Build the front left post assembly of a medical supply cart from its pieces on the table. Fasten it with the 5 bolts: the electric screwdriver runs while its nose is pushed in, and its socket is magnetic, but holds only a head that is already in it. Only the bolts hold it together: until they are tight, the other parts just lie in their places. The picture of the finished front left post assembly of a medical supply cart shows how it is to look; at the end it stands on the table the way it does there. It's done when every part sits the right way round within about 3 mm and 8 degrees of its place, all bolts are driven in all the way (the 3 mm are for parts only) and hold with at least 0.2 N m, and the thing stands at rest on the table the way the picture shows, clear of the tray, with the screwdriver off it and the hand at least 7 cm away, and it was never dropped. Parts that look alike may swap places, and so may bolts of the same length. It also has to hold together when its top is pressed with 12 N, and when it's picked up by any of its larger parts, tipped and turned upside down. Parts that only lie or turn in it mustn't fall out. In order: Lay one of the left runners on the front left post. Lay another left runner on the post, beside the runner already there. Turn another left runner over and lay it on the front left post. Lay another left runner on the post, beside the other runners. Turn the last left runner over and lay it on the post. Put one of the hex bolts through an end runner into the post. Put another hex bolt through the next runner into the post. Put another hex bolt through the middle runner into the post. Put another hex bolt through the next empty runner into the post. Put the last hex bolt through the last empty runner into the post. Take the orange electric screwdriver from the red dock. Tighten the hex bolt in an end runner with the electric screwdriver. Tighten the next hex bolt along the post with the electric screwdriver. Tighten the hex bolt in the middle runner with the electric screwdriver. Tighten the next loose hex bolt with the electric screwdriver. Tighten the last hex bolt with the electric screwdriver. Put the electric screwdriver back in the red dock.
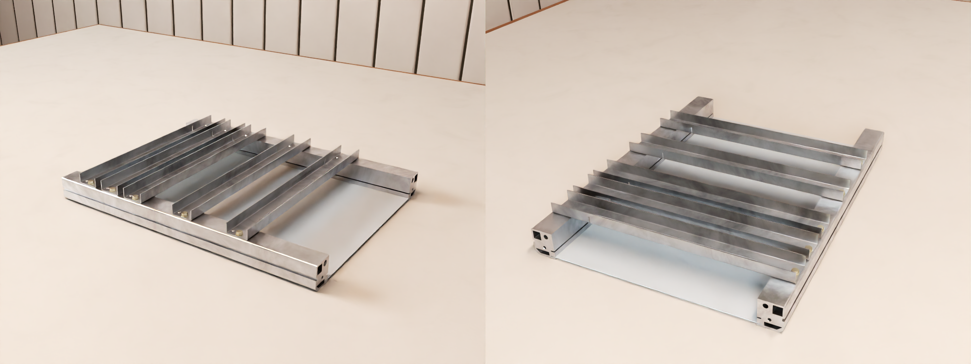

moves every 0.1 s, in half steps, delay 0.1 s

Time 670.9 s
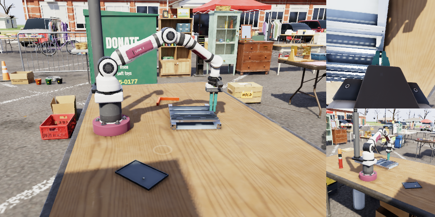C518 R564606553499600499600501504006

hold
hold
hold
hold
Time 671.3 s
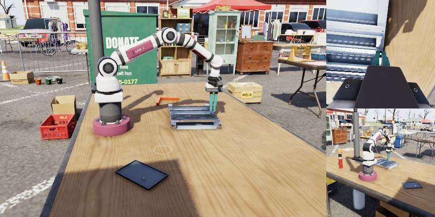C518 R564606553499600499600501504006

hold
hold
hold
hold
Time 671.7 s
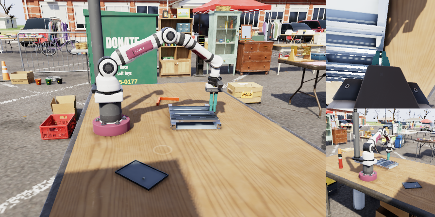C518 R564606553499600499600501504006

hold
hold
hold
hold
